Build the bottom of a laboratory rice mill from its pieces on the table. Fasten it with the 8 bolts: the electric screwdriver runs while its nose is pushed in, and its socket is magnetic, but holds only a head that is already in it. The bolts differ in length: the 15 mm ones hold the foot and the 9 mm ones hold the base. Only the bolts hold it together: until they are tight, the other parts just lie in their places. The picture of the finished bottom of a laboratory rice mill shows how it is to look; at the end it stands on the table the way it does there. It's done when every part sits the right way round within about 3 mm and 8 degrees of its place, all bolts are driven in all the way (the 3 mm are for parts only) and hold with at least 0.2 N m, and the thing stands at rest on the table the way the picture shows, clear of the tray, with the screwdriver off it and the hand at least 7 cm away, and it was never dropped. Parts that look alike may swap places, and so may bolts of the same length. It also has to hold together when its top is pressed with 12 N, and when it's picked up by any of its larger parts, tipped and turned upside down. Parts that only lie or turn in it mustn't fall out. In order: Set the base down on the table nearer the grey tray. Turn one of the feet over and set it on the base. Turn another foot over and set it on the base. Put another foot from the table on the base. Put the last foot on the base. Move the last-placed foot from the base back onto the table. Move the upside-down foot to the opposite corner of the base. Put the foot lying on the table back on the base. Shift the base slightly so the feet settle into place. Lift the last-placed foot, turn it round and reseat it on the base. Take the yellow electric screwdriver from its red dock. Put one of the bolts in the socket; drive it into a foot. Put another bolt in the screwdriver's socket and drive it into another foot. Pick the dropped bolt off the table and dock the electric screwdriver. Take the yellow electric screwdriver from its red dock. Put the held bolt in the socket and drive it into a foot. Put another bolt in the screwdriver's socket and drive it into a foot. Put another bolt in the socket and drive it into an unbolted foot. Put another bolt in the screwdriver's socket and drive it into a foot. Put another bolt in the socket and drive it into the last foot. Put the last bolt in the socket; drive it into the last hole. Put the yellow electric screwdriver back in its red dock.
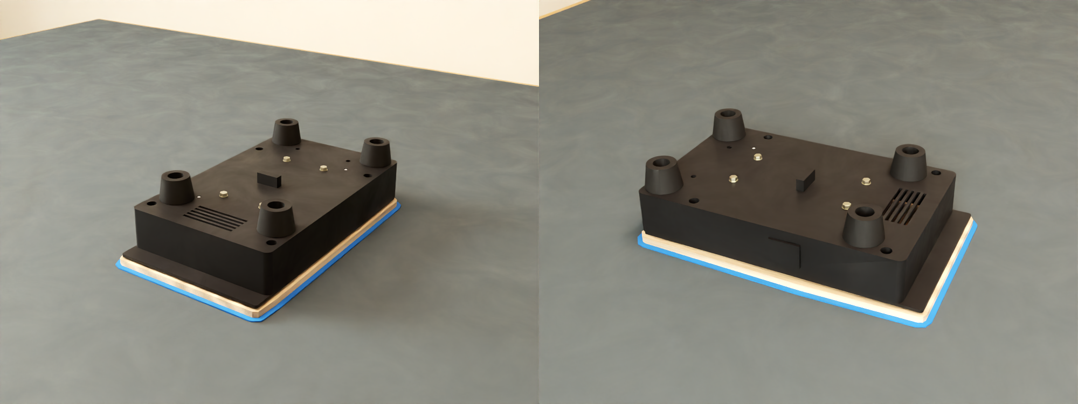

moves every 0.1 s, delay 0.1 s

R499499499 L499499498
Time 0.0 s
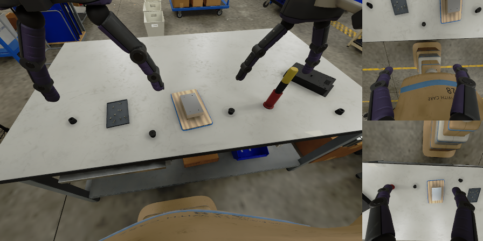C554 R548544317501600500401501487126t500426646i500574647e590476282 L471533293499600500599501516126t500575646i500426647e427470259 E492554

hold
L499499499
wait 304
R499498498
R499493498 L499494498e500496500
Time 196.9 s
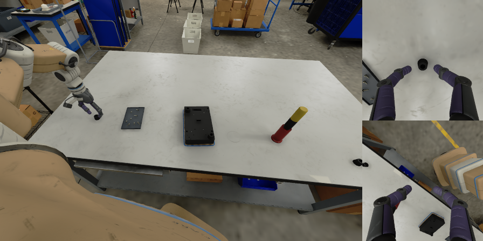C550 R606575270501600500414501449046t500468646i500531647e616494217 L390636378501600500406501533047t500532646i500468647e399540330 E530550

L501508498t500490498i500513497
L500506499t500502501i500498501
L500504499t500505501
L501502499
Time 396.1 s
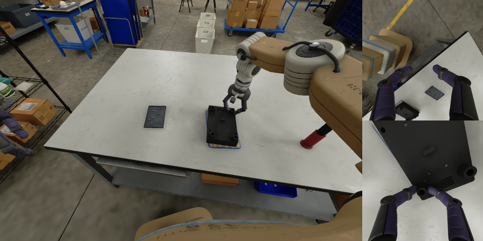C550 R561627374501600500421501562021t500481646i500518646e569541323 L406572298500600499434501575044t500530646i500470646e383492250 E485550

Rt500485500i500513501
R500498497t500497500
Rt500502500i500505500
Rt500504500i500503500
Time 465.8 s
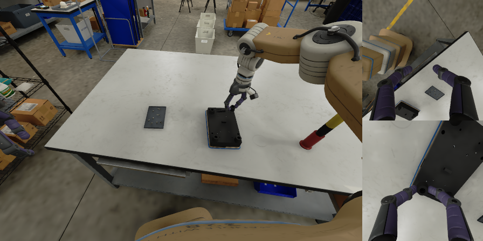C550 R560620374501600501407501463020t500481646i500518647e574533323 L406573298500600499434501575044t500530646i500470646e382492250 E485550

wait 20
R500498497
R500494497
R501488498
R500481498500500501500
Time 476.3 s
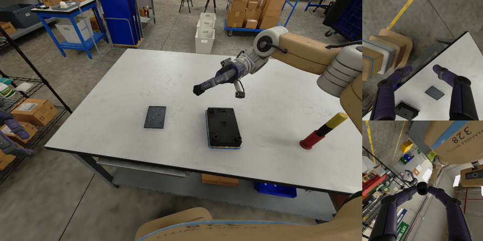C550 R513559330422501438544430444019t500482646i500518647e591541319 L406573298500600499434501575044t500530646i500470646e382492250 E485550

R517516514525499498500
R521519517530498498500
R522521517532496498500
R522523519533494497500
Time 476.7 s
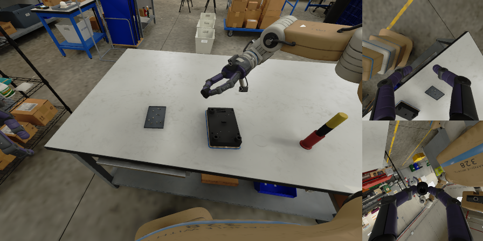C550 R521567337423526441544455423019t500482646i500518647e592530318 L406573298500600499434501575044t500530646i500470646e382492250 E485550

R521523519533492497500
R522524520533490496500
R522523519531488495500
R521522518530486494500
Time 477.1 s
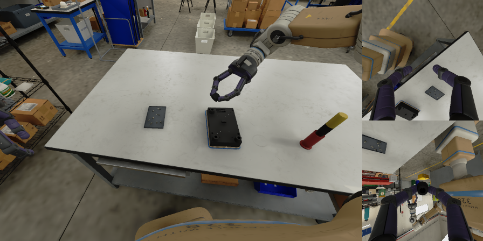C550 R531579347432555451554492416019t500482646i500518647e590520318 L406573298500600499434501575044t500530646i500470646e382492250 E485550

R520522518529485493500
R520522518528484492500
R521523518528483491500
R522523519527481490500
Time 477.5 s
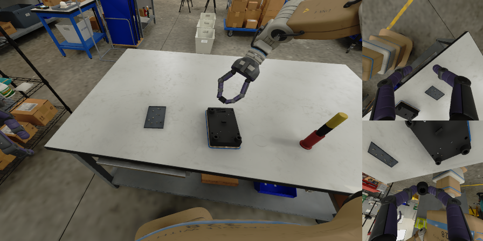C550 R540590356449579466573519434019t500482646i500518647e585514317 L406573298500600499434501575044t500530646i500470646e382492250 E485550

R521523519524480488500
R521523518522479487500
R520524516521478486500
R521524516520477485500e493508504
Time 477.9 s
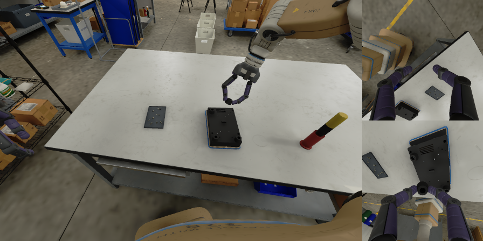C550 R550600365471595485592523468019t500482646i500518647e581513318 L406573298500600499434501575044t500530646i500470646e382492250 E485550

R522524515519478484500e496512504
R519524513516480485500e497515504
R514523510512484488500
R508521506507490492500e496519506
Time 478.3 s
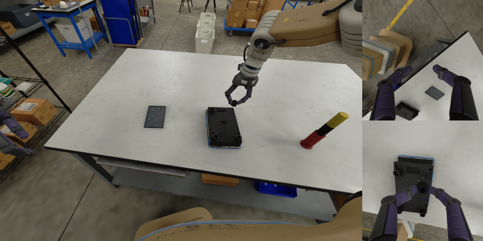C550 R560610372494600504600506502019t500482646i500518647e580516319 L406572298500600499434501575044t500530646i500470646e382492250 E485550

R503520502503496496500
R501520499501499498500e497522504
R500519498501500499500
R500513499
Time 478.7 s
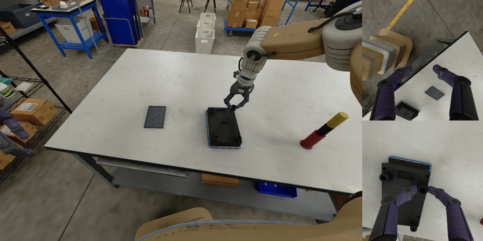C550 R561620374500600508600499509019t500482646i500518647e580523321 L406572298500600499434501575044t500530646i500470646e382491250 E485550

R499506500e497512502
R500504499 Le500498504
hold
hold
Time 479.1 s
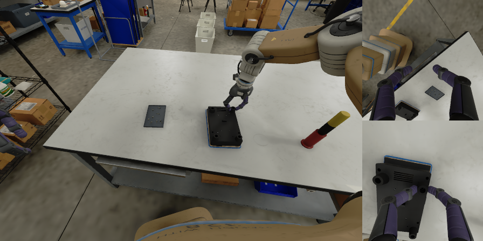C550 R561623374500600508600499509019t500482646i500518647e580528321 L406572298500600499434501575044t500530646i500470646e383493250 E485550

hold
hold
R500498498
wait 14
Rt500508497i500487495
R500500499t500507498i500488496e497508501
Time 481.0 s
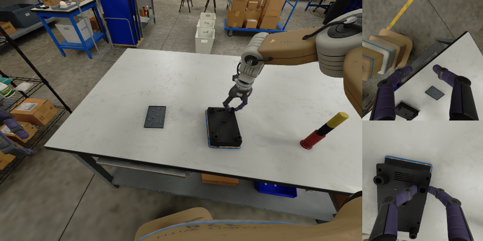C550 R561624374500600508600499509019t500482646i500518647e579528322 L406572298500600499434501575044t500530646i500470646e383492250 E485550

R499502500501500499500t500506498i500490496
R500503500
R499502499t500505498i500491497
R499502498i500492497
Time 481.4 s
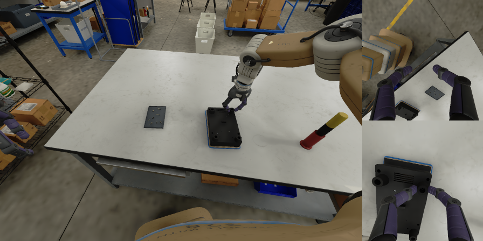C550 R561625374501600509600498509019t500481646i500517647e579530322 L406573298500600499434501575044t500530646i500470646e382492250 E485550

R500501498e498507501
R501501498i500494498
hold
R500498499i500495499
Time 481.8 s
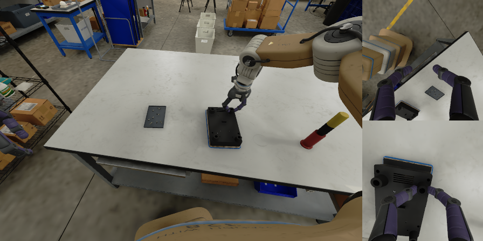C550 R561625374501600509600498509016t500482645i500515646e579531322 L406572298500600499434501575044t500530646i500470646e383492250 E485550

hold
hold
hold
hold
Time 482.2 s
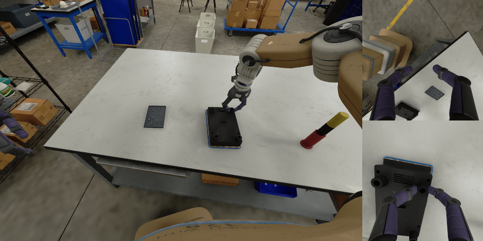C550 R561625375501600509600498509017t500483645i500516646e579531322 L406572298500600499434501575044t500530646i500470646e383492250 E485550

hold
Rt500503499
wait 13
R501499498
hold
R502499498
hold
hold
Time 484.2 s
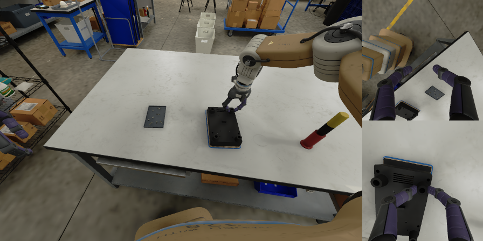C550 R561625374501600509600498509017t500482645i500515646e579531322 L406572298500600499434501575044t500530646i500470646e383492250 E485550

R501498499500498500500
hold
R499499499500501500500
R499499498500503500500
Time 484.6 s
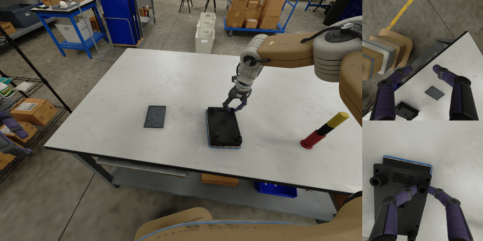C550 R561625374501600509599498511017t500482645i500516646e580531322 L406572298500600499434501575044t500530646i500470646e383492250 E485550

R500499497500504500500
hold
R501498498500499500500
R500498499500497500500
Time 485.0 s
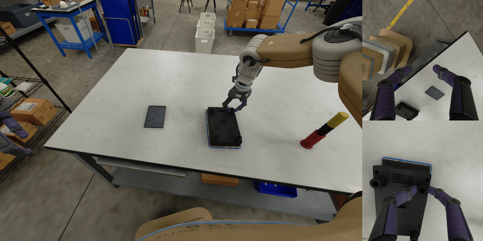C550 R561625374501600509600498506017t500482645i500516646e579531322 L406572298500600499434501575044t500530646i500470646e383492250 E485550

R500499499
hold
hold
hold
hold
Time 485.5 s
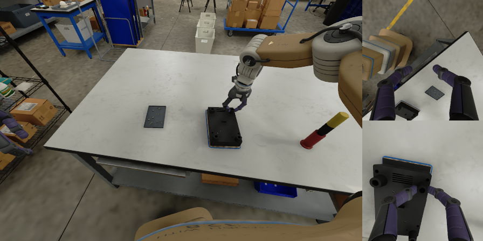C550 R561625374501600509600498509017t500482645i500516646e579531322 L406572298500600499434501575044t500530646i500470646e383492250 E485550

hold
R500499498
hold
hold
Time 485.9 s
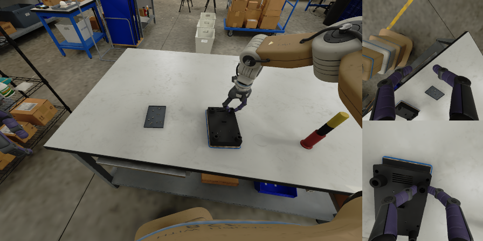C550 R561625374501600509600498509017t500482645i500516646e579531322 L406572298500600499434501575044t500530646i500470646e383492250 E485550

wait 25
Ri500494498
hold
hold
hold
hold
hold
hold
hold
hold
hold
hold
hold
R500499499500498500500
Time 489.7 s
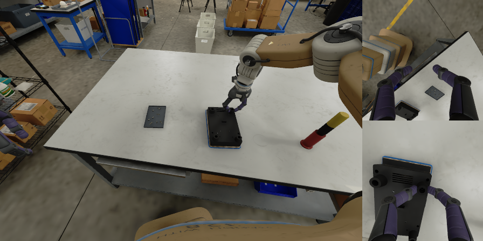C550 R561626374501600509600498509017t500482645i500515646e579531322 L406572298500600499434501575044t500530646i500470646e383492250 E485550

R500498499500496500500
R500498498501499500500
R500499498501504500500i500496499
R500499498500506500500t500503500
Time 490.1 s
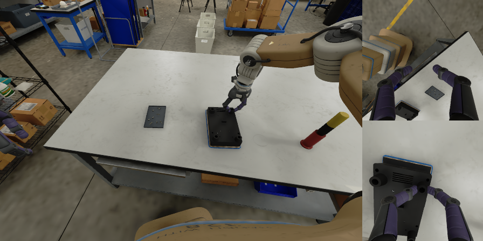C550 R561625374501600509599498510014t500483645i500514646e580531322 L406572298500600499434501575044t500530646i500470646e383492250 E485550

R500499498500506500500
R501499498500501500500
R501499499500497500500t500503499i500494498
R501499499500497500500
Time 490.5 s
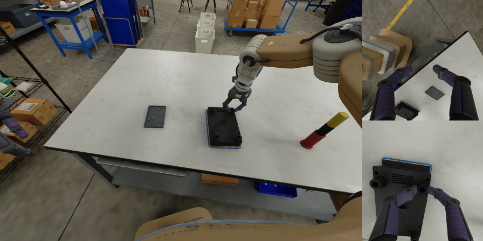C550 R561626374501600509600498506014t500484646i500514646e579531322 L406572298500600499434501575044t500530646i500470646e383492250 E485550

Rt500504499
R500498498
hold
R500499499
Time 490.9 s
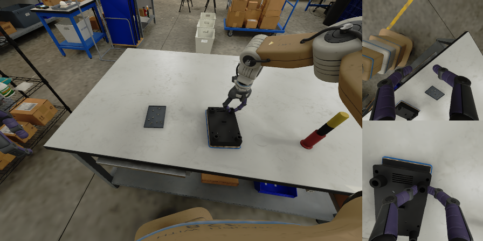C550 R561625374501600509600498508014t500484646i500514646e579531322 L406572298500600499434501575044t500530646i500470646e383492250 E485550

hold
hold
hold
hold
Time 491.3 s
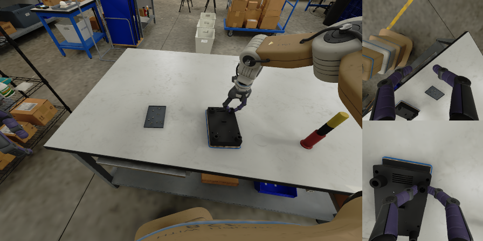C550 R561626374501600509600498508013t500484646i500514646e579531322 L406572298500600499434501575044t500530646i500470646e383492250 E485550

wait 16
Rt500503499i500496499
Rt500501500i500498500
Rt500499500i500501500
Rt500498500i500502500
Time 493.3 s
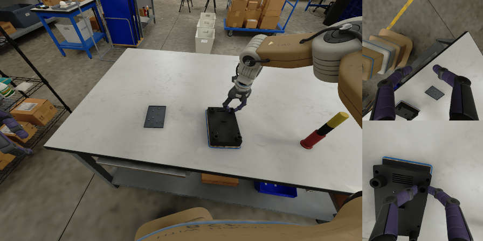C550 R561626374501600509600498508014t500484646i500515647e579531322 L406572298500600499434501575044t500530646i500470646e383492250 E485550

hold
hold
Rt500496500i500504500
Rt500489500i500511500
Ri500511500
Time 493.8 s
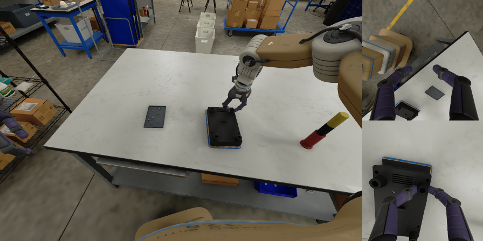C550 R561626374501600509600498508019t500481646i500517646e579531322 L406572298500600499434501575044t500530646i500470646e383492250 E485550

hold
hold
hold
Rt500498500i500502500
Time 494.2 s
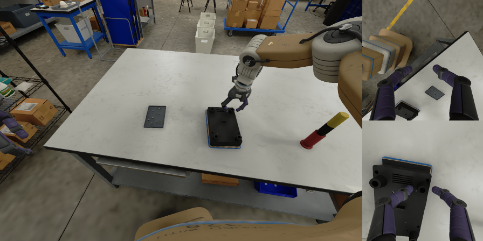C550 R561626374501600509600498508040t500471646i500528646e579531322 L406572298500600499434501575044t500530646i500470646e383492250 E485550

R500496498i500502500
R500493498
R500487499
R500481499
R501478499
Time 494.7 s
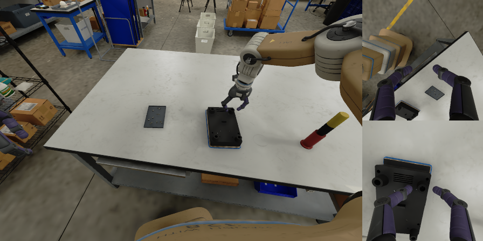C550 R561623374501600509600498508044t500470646i500530646e580529322 L406572298500600499434501575044t500530646i500470646e383492250 E485550

R501478498
R500482498
R500486498
R500493498
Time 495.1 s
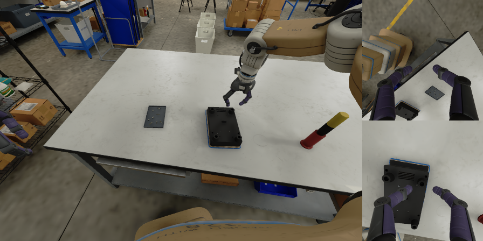C550 R561615375501600509600498508044t500469646i500530646e581524321 L406572298500600499434501575044t500530646i500470646e383492250 E485550

hold
hold
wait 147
Rt500493502i500507502
Rt500480504i500521503
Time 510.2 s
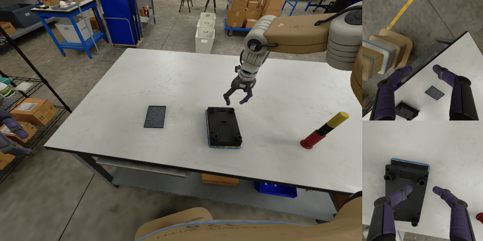C550 R561613374501600509600498508044t500469646i500530646e581524321 L406572298500600499434501575044t500530646i500470646e383492250 E485550

Rt500467503i500535502
Rt500465498i500536498
hold
Rt500488497i500512497
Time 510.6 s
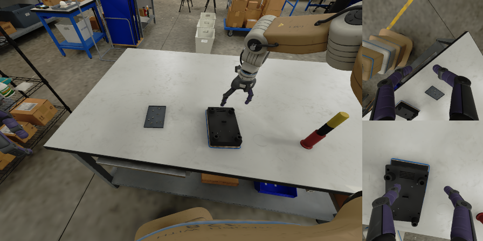C550 R561613374501600509600498508109t500437649i500562650e581524321 L406572298500600499434501575044t500530646i500470646e383492250 E485550

hold
Rt500499499
hold
hold
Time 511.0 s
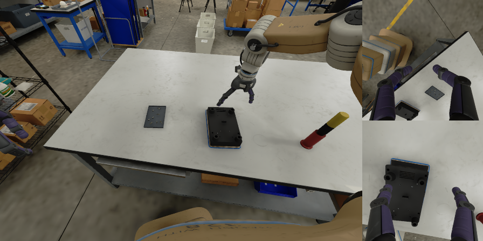C550 R561613374501600509600498508126t500425646i500574647e581524321 L406572298500600499434501575044t500530646i500470646e383492250 E485550

hold
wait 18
R500498498t500502501i500498500
R499497497500503500500t500506500i500495500
R498496495500508500500t500508500i500493500
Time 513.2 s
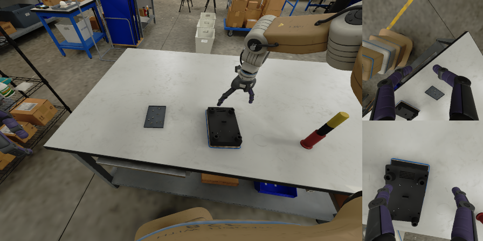C550 R561613374501600509600498507126t500427646i500572647e581523321 L406572298500600499434501575044t500530646i500470646e383492250 E485550

R496495491500516500500t500511500i500489500
R494493487499525501500t500501501i500497501
R493492484499530501500t500502501i500495501
R493492483499533500500t500502501i500496501
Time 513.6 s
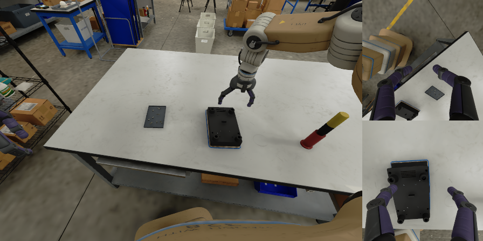C550 R559611371503600508598499479113t500435647i500564648e582523320 L406572298500600499434501575044t500530646i500470646e383492250 E485550

R492492484499534500500e495497501
R492492484499533501500t500502500i500497500
R492491484499533501500t500502500i500497500e496493499
R493492484499533501500t500503500i500497500e495491499
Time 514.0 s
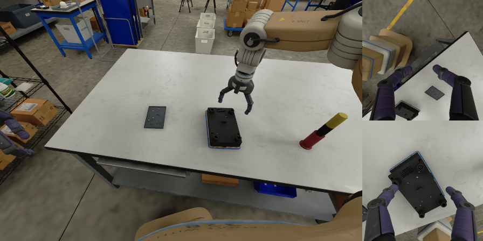C550 R556609364505600505576499435104t500438647i500559648e582523320 L406573298500600499434501575044t500530646i500470646e382492250 E485550

R493491485499534501500t500503500i500497500e495489498
R492491484499534501500t500503500i500497500
R492492484499534501500t500503500i500496500e498493499
R492492485500534502500
